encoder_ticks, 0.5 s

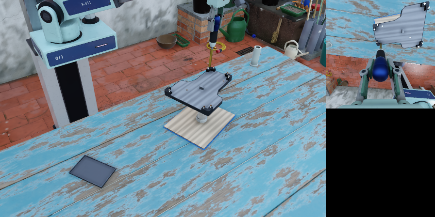R joints -40 109 136 136 1 -110 30, 575 446 404, -3 -1 -100, 18 -98 0, 34. Torso joints 665. Base. Camera 1347 -303 878, -64 42 -65, 55 83 0
1593,3286,136,136,2058,796,2391,34,665,0,0,2048

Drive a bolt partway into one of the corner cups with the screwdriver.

1595,3286,138,138,2058,797,2389,0,665,0,0,2048
